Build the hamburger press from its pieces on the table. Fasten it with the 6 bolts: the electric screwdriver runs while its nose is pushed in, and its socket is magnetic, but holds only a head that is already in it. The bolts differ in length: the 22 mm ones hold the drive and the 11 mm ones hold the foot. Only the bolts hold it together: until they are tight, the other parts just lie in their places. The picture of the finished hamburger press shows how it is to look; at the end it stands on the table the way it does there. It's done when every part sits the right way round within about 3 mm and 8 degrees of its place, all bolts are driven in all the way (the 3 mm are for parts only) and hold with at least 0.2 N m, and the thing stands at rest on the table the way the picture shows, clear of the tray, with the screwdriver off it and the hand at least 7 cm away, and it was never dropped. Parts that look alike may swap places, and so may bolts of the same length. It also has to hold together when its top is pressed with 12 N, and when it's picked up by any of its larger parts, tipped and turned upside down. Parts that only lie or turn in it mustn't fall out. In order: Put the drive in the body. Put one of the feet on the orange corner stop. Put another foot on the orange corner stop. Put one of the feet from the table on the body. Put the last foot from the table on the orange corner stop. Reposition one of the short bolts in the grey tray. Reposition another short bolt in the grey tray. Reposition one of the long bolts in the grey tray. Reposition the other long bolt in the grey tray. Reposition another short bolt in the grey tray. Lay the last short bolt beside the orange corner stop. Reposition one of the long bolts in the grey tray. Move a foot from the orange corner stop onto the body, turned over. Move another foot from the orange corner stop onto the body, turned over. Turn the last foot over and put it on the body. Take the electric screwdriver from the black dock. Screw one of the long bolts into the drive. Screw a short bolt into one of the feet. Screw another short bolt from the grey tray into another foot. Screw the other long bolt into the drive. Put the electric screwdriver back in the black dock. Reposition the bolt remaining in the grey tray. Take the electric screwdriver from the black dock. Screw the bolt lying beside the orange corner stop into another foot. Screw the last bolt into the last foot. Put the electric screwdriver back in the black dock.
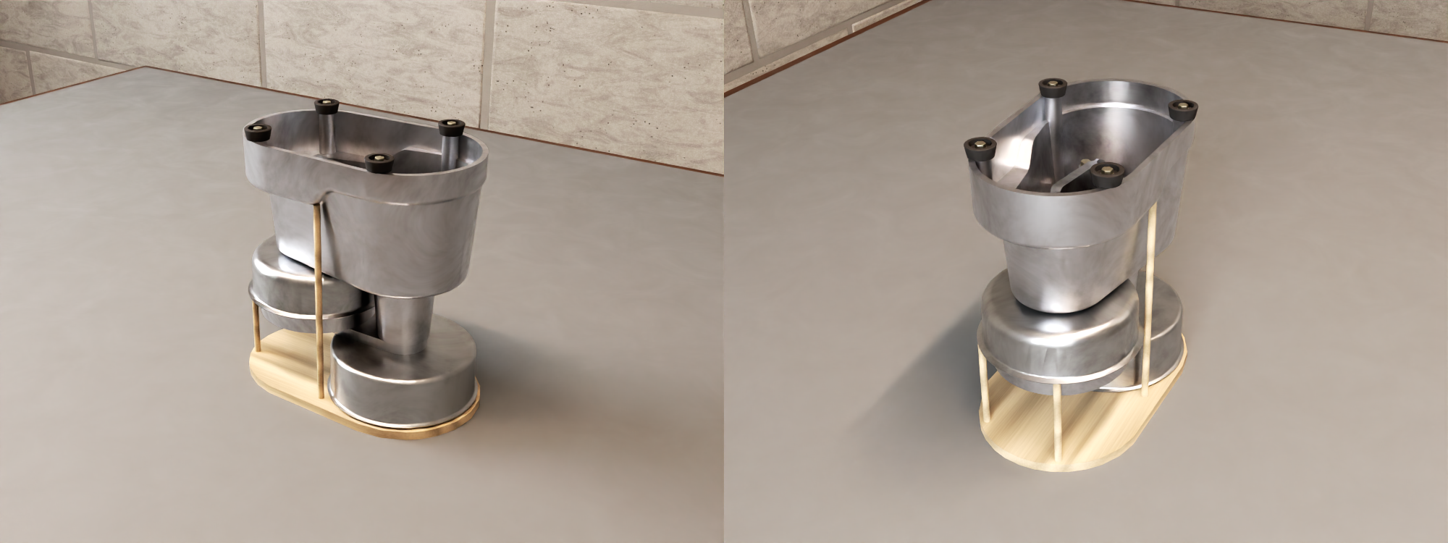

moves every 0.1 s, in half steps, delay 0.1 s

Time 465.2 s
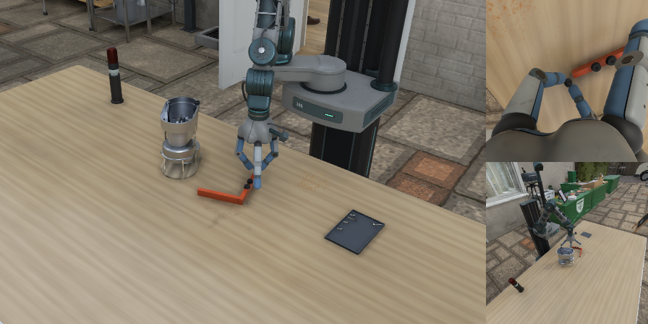C533 R515716576500600500400500506015t500484657i622500640m500517657r381500642e522593619

R501512496494532501500e500508500
R499508496496518501500
R500502500
hold
hold
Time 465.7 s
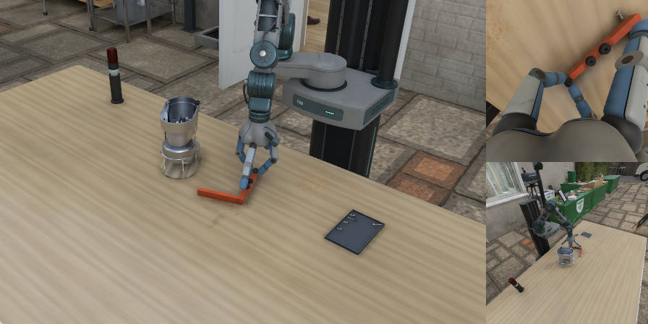C533 R515718575499600496405500532015t500484657i622500640m500517657r381500642e522594619

hold
hold
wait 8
R500502498
hold
R499500496
